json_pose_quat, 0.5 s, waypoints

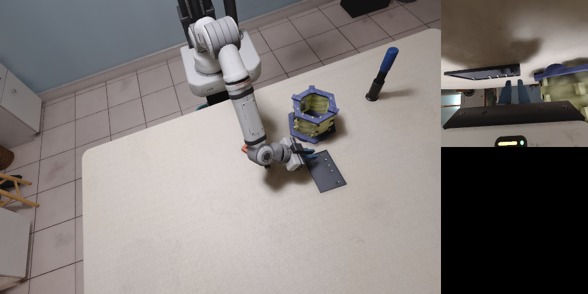R 641 245 39, 0 85 -53, -100 1 1, 13. Base. Camera 1062 -42 937, -53 -2 -85, 23 96 -17
{"arm": {"position": [0.641, 0.245, 0.039], "rotation": [0.340, -0.614, 0.624, 0.344], "gripper": 0.013}, "base": [0.000, 0.000, 0.000]}

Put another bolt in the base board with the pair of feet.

{"arm": {"position": [0.638, 0.258, 0.033], "rotation": [0.343, -0.612, 0.626, 0.340]}}
